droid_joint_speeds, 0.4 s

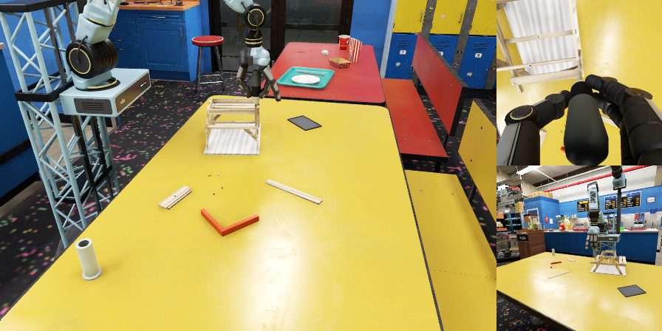R joints 12 25 24 113 -14 44 25, 651 75 251, 2 0 -100, 100 -9 2, 25, tips 0 -22 175, 30 17 178, 0 26 178, -30 95 177. Torso joints 510. Base. Camera 826 -1326 729, -12 86 -49, 99 14 -1

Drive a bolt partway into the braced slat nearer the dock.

[0.01, -0.01, 0.00, 0.00, 0.00, 0.01, -0.01, 0.94, 0.000, 0.000, 0.000, 0.000, 0.000, 0.000, 0.000, 0.000, 0.000, 0.000, 0.000, 0.000, 0.000, 0.000, 0.000, 0.000]
